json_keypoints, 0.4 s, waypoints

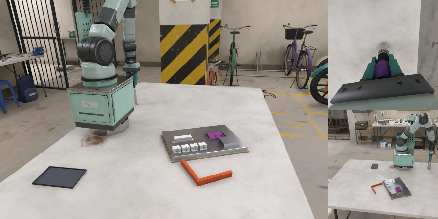R 0 336 902, 1 -1 -100, -100 3 -1, 33. Camera 550 -932 1271, -25 89 -37, 97 26 -2
{"arm": {"points": [-1.6, 337.5, 1021.9, 26.0, 335.5, 902.1, -27.0, 337.0, 901.6]}}

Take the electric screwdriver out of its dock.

{"arm": {"points": [1.1, 336.6, 1096.6, 11.5, 334.7, 976.7, -8.5, 335.2, 976.6]}}
